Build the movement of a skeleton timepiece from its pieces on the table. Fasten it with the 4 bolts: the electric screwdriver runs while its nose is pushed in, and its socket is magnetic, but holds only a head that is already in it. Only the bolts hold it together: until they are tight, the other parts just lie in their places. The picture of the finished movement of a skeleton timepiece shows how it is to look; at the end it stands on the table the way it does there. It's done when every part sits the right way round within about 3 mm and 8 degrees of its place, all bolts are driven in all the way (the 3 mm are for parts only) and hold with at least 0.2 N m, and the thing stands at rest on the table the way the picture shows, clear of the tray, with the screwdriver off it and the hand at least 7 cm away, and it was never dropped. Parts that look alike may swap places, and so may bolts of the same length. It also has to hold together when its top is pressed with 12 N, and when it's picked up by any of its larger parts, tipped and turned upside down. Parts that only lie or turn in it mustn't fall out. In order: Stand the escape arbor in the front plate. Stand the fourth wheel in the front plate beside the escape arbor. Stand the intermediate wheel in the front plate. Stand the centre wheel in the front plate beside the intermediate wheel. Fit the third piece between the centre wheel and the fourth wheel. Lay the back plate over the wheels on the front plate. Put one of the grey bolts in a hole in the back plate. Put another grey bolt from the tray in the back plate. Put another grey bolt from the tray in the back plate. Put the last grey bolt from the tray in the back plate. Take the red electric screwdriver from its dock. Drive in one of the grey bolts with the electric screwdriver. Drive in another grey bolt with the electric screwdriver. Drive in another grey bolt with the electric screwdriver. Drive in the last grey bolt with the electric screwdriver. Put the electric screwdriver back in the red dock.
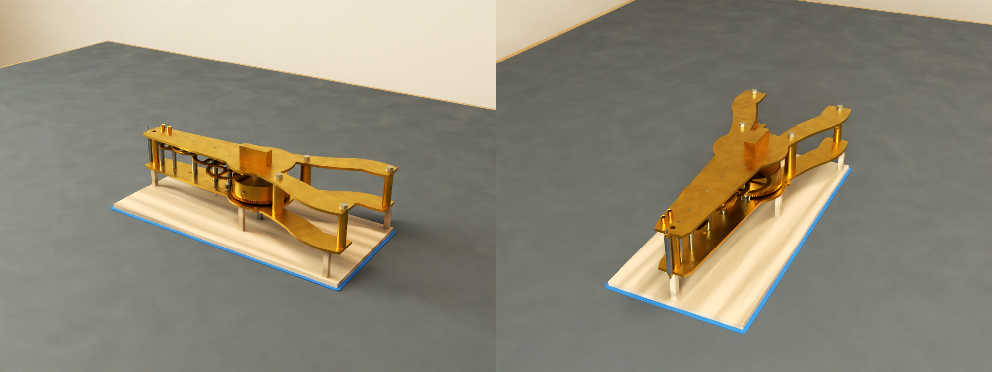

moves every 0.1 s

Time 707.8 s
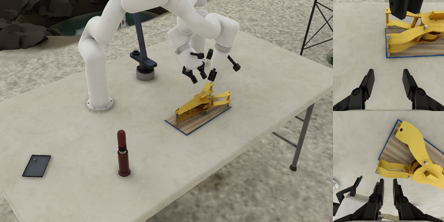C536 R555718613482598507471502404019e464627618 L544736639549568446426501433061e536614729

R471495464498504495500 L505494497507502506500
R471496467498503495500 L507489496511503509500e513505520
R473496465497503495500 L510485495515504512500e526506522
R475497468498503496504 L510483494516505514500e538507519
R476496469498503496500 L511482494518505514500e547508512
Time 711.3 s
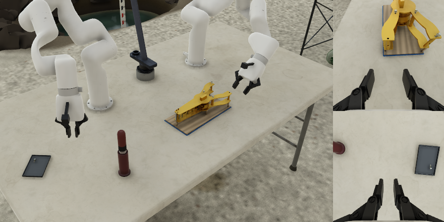C536 R411724511503594466400501492022e375632624 L593737618445568450433501574061e606663746

R467513496482503499500e508500515
R468513495483502499500 L500500500
R467512495483502499500e492507501
R466513495483502500500
R465516495483502500500
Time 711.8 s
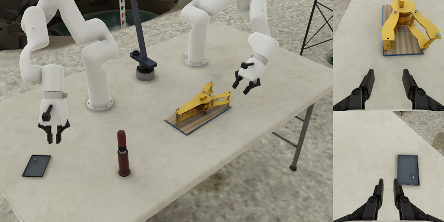C536 R392731508503578438400501497022e372637629 L593737618445568450433501574061e606663746

R465517493483503500500
R467517493484503500500
R473514494486502501500
R476511495489502501500
R485505497492501500500
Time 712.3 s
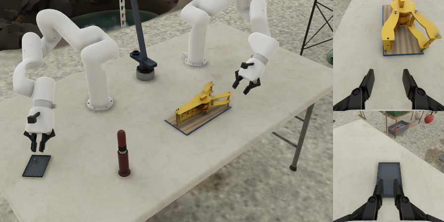C536 R377738505500560420400501501022e360670642 L593737618446568450433501574061e606663746

R488504499495501500500
R495501499
hold
hold
hold
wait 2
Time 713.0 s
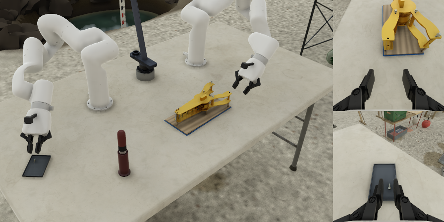C536 R373740504499555416400501502022e360675644 L593737618446568450433501574061e606663746

hold
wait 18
R499501499499500500497
R499504497
R499508496500500500493
R500509495
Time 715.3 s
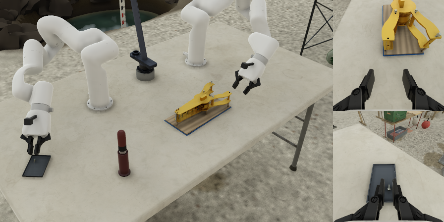C536 R373741503499554416400501501014e359678643 L593737618446568450433501574061e606663746

R499509496
R499509498
R500507499
R501505500500499500500
R500503500500499500503
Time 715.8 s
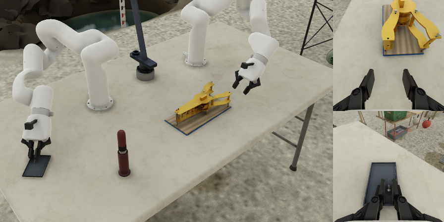C536 R373745502500554416400501501015e358682642 L593737618446568450433501574061e606663746

R499502500500500500503
R500500500500500500503
R500500500500500500497
hold
hold
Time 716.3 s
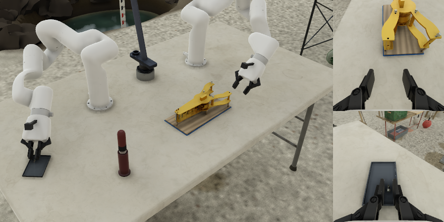C536 R373746502500554416400501501017e358682642 L593737618446568450433501574061e606663746

R500500500500500500507
hold
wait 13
R500501500
hold
R500502500
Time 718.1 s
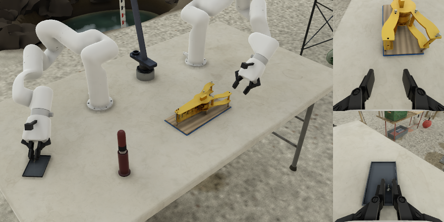C536 R373746502500554416400501501014e358682642 L593737618446568450433501574061e606663746

hold
R500502500
R500502500
hold
R500501500
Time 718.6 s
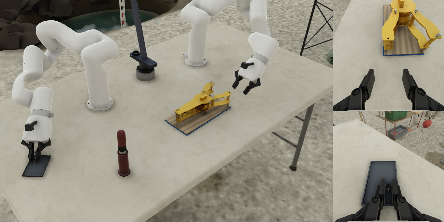C536 R373747502500554416400501501014e358683642 L593737618446568450433501574061e606663746

R500501500
R500502500
hold
hold
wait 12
R500501500501500500486
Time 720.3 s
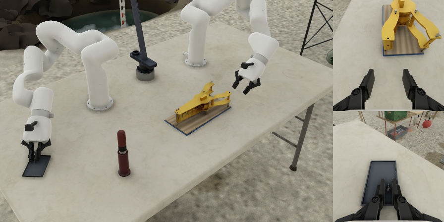C536 R373747502500554416400501501014e358684642 L593737618446568450433501574061e606663746

hold
hold
R501501500500500500500
hold
hold
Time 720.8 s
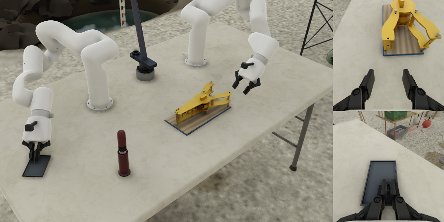C536 R373747502500554416400501501008e358683642 L593737618446568450433501574061e606663746

hold
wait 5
R500499500
R501494500
R501487500
R500481501
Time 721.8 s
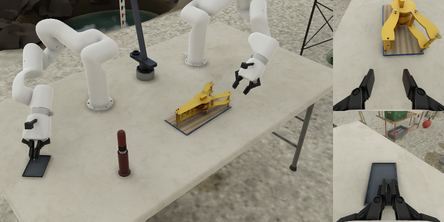C536 R373744502500555416400501501008e358681642 L593737618446568450433501574061e606663746

R499481501
R500485500
R500490499
R499496500
hold
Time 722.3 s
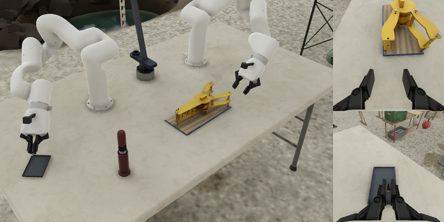C536 R373738502500555416400501501008e359675642 L593737618446568450433501574061e606663746

R500500500
hold
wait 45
R504498502501500500500
R509495505502500500500
R518490509505501500500
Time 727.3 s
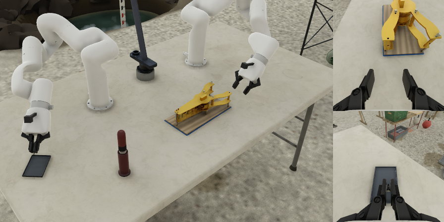C536 R374737502500555417400501501008e360673643 L593737618446568450433501574061e606663746

R527486513508502500500
R537482517510501500500e518453501
R541481519512501500500
R544479519512502499500
R546478520512502499500
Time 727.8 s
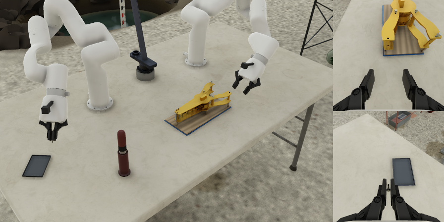C536 R394727512498570429400501504008e372649644 L593737618446568450433501574061e606663746

R544480520512501499500
R545482519513501499500e534483513
R544482519512502499500
R543480521512502499500e491524515
R543479521512501499500
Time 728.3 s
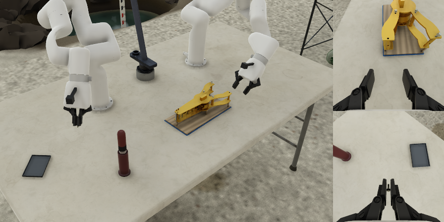C536 R417717523496585447400500507008e384644651 L593737618446568451433501574061e606663746

R545477521513501499500
R546475521513501499500
R546474522513501498500e478485461
R545475522513501498500
R543478519513501498500
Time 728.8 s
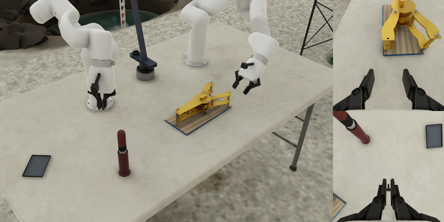C536 R441705536496594467400500510008e373641637 L593737618446568450433501574061e606663746

R545477518513501498500
R545477517513502498500
R545477517513502498500e517471463
R546477518513501498500
R548480519512501497500
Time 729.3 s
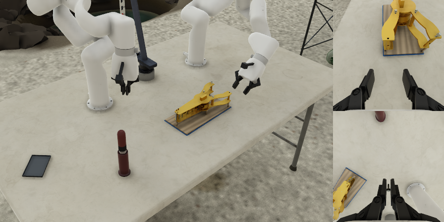C536 R464694548498600491401499512008e381625618 L593737618446568450433501574061e606663746

R550486520510502497500
R551495520508502498500
R551503520505502498500
R548509519503502498500
R549511519502502498500e531489483
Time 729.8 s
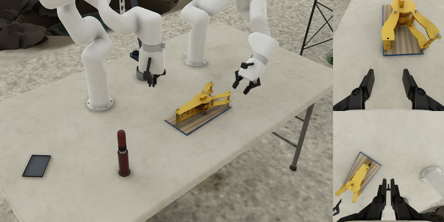C536 R490693560500600504401499515008e397615607 L593737618446568450433501574061e606663746

R548511519502502498500
R547511518
R548510518501501498500
R548510519502502498500
R548509519502502498500
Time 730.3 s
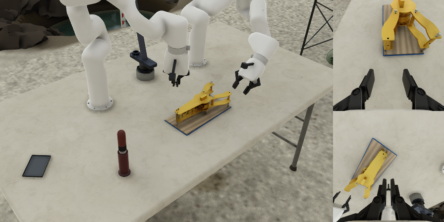C536 R515700572501600508402499518008e417611601 L593737618446568450433501574061e606663746

R549509520502502498500
R548510521502502498500
R550512521502502498500
R547513521
R548512520501502498500
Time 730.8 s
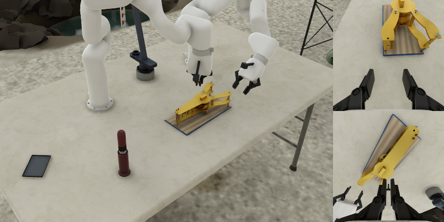C536 R538705583502599512402500521008e439614598 L593737618446568450433501574061e606663746

R548511521502502498500
R547511521502502498500
R546511521502501498500
R545511521502502498500
R541513518502502499500
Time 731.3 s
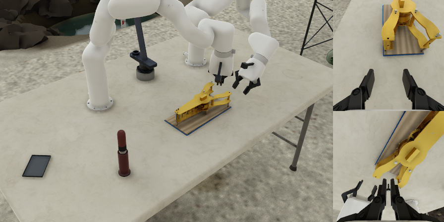C536 R565712596504599516403500525008e460623598 L593737618446568450433501574061e606663746

R537515516502501499500
R525518508
R513520503
R504520501
R501515500
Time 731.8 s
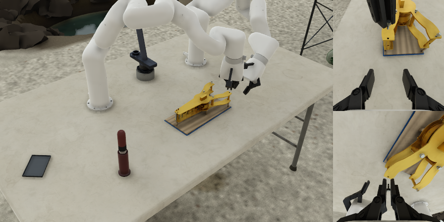C536 R577721601505598518403500525008e472631598 L593737618446568450433501574061e606663746

R501507500
R499504500
hold
hold
hold
hold
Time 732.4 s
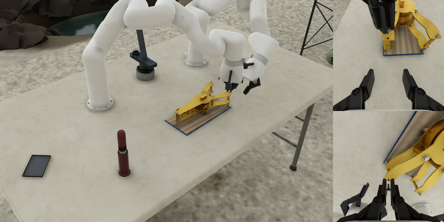C536 R577724601505598518403501526008e472632598 L593737618446568450433501574061e606663746

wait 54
R500502500
R501505500
R500507501
R500506501
hold
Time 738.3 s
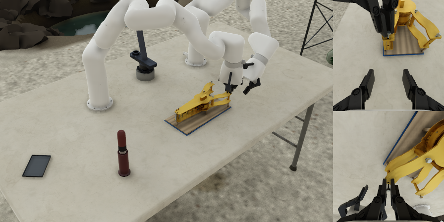C536 R577727601505598518403501526008e473632598 L593737618446568450433501574061e606663746

hold
hold
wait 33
R499500499
hold
R499500499
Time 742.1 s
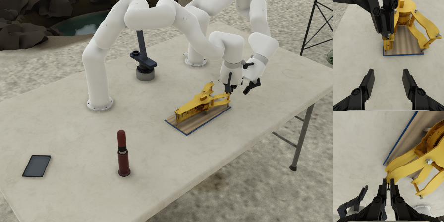C536 R577727601506598518403501526008e472632598 L593737618446568450433501574061e606663746

R500501500
hold
R500501500
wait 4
R501500501
R501499501
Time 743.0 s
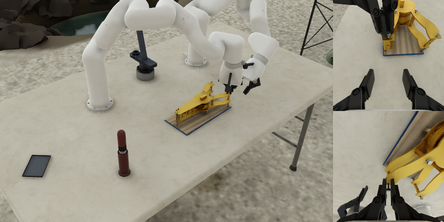C536 R577727601505598518403501526008e473632598 L593737618446568450433501574061e606663746

R501499501
hold
hold
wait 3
R499501500
hold
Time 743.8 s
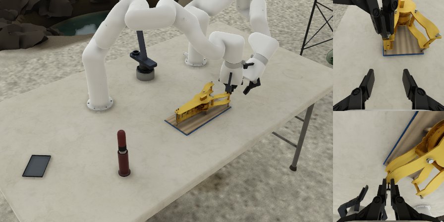C536 R577727601505598518403501526008e473633598 L593737618446568450433501574061e606663746

hold
hold
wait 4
R500501500
R500502500
hold
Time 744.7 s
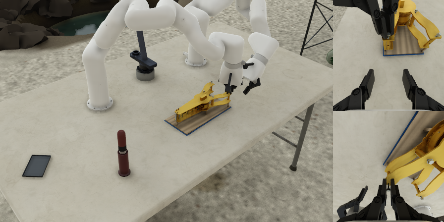C536 R577728601505598518403501526008e473633598 L593737618446568450433501574061e606663746

R499502500
hold
R500501500
hold
hold
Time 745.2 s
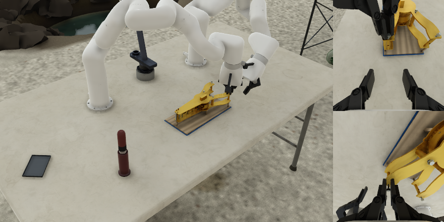C536 R577728601505598518403501526008e473633598 L593737618446568450433501574061e606663746

hold
hold
hold
R500500500500500500514
R500500500500500500507
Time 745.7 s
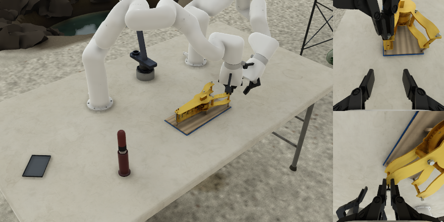C536 R577728601505598518403501526008e473633598 L593737618446568450433501574061e606663746

hold
hold
hold
hold
hold
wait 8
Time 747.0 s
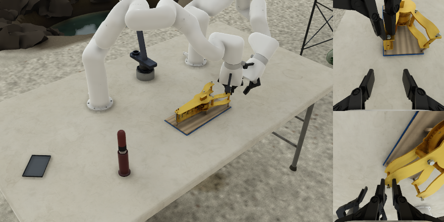C536 R577728601505598518403501526015e473633598 L593737618446568450433501574061e606663746

R500496500
R500491501
R501483501
R500479500
R499481499
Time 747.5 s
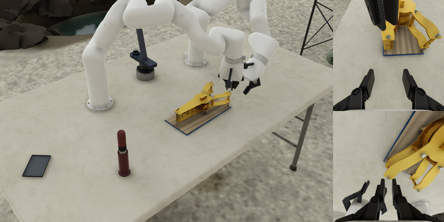C536 R577721601506598518403501525015e471631598 L593737618446568450433501574061e606663746

R499487499
R499494500
hold
hold
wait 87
R498500498500499500500 L502499502501499499500
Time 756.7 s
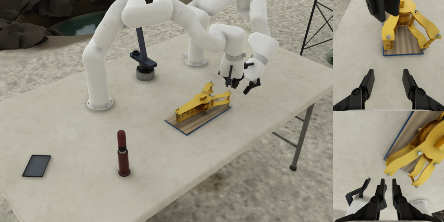C536 R576718601505598518403501526015e470630598 L593737618446568450433501574061e606663746

R493500493500496500500 L506496506503496498500
R486498487499490500505 L513491513505492495500
R479496480499484500500 L521486521508488492500
R474494476499480500500 L526481528511484490500
R470494471499479500500 L528478534514481489500
